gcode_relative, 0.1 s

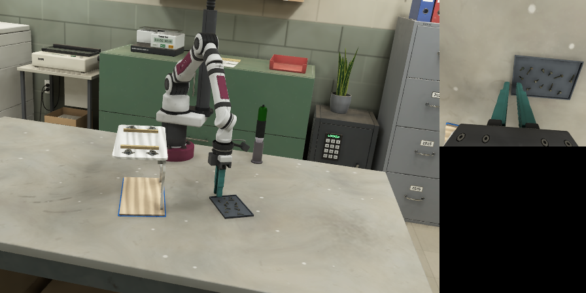R 342 252 23, 1 -1 -100, 86 51 0, 15. Camera 1778 473 669, -94 -15 -32, -19 98 9

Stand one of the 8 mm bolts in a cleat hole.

G91 G1 X11.5 Y6.0 Z4.5 A-0.4 B0.2 C-1.8 S17.6
